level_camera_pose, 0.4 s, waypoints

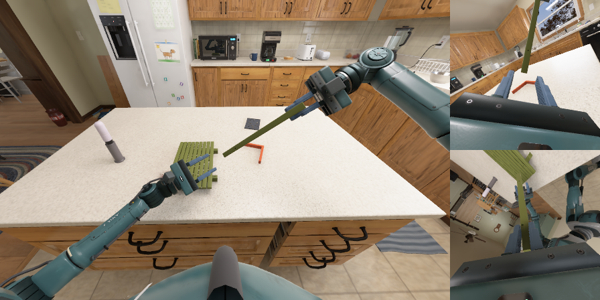R 183 177 381, -84 51 -17, 50 63 -59, 17. L -56 373 387, 84 -18 52, 50 63 -59, 45. Base. Head 0 39. Camera 521, 0 63 78, 100 0 0
R546544345416551483550563441017 L486593347584482552550563441045 B500500500 E500500

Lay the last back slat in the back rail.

R546544345416551483550563441009 L487593347584482552550563441052 E499500
